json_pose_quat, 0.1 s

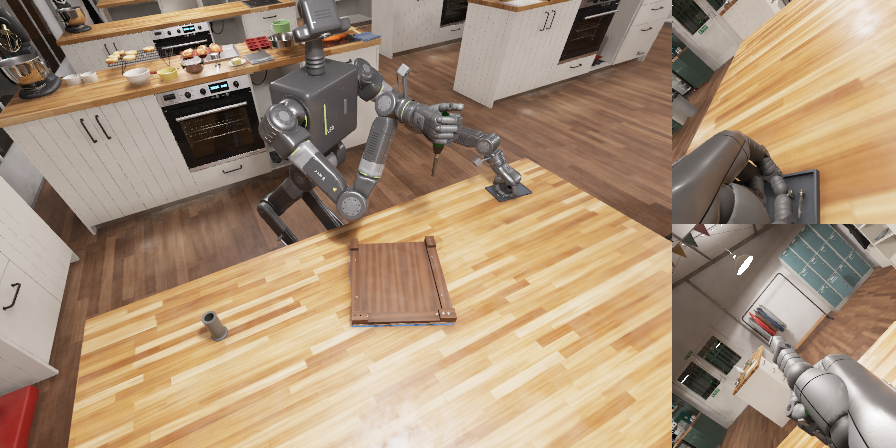R 536 -59 464, 90 44 -2, 44 -90 1, 0, tips 66 95 80, 22 42 71, 5 42 72, -11 39 71, -29 45 75. L 641 316 -2, 11 -3 -99, -97 21 -11, 0, tips 18 -41 105, 19 -54 107, 7 -45 63, -10 -43 56, -22 -42 51. Base. Camera 724 -846 850, -46 56 -69, 81 58 -7
{"right": {"position": [0.536, -0.059, 0.464], "rotation": [0.155, -0.695, -0.166, -0.682], "gripper": 0.000, "thumb": [0.066, 0.095, 0.080], "index": [0.022, 0.042, 0.071], "middle": [0.005, 0.042, 0.072], "ring": [-0.011, 0.039, 0.071], "little": [-0.029, 0.045, 0.075]}, "left": {"position": [0.641, 0.316, -0.002], "rotation": [0.035, -0.625, 0.779, -0.045], "gripper": 0.000, "thumb": [0.018, -0.041, 0.105], "index": [0.019, -0.054, 0.107], "middle": [0.007, -0.045, 0.063], "ring": [-0.010, -0.043, 0.056], "little": [-0.022, -0.042, 0.051]}, "base": [0.000, 0.000, 0.000]}

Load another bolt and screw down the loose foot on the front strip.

{"right": {"rotation": [0.154, -0.697, -0.167, -0.680], "thumb": [0.064, 0.096, 0.080], "index": [0.022, 0.043, 0.069], "middle": [0.006, 0.043, 0.068], "ring": [-0.011, 0.040, 0.069], "little": [-0.029, 0.045, 0.074]}, "left": {"position": [0.641, 0.316, 0.003], "rotation": [0.034, -0.625, 0.779, -0.042], "gripper": 0.001, "thumb": [0.018, -0.044, 0.103], "index": [0.020, -0.049, 0.104], "little": [-0.021, -0.041, 0.051]}}
